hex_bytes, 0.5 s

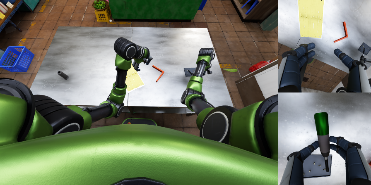R 495 746 422, -12 93 -35, -96 -20 -19, 23, tips 0 -21 144, 12 19 145, -12 19 146. L 23 527 390, 8 98 17, 88 -15 44, 50, tips 0 34 145, 12 -33 147, -12 -33 147. Base. Camera 1577, 0 93 36, 100 0 0

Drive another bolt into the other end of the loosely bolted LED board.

7C67A77D596D9B275BEE88008008008008008008008008008008008008008008009B5800800800800800800800800800800800800
